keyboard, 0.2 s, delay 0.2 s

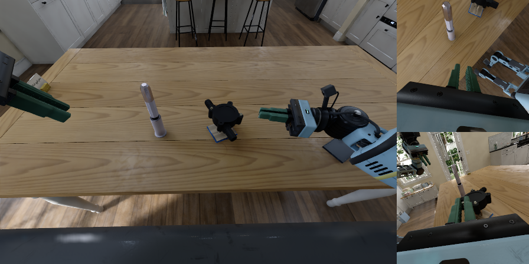R 196 330 309, -97 6 23, 24 7 97, 8. L -259 203 196, 36 91 22, 52 0 -86, 15. Base. Head -1 54. Camera 1253, 0 81 59, 100 0 0

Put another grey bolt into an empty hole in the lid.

R> x8 B 3 23 0.0
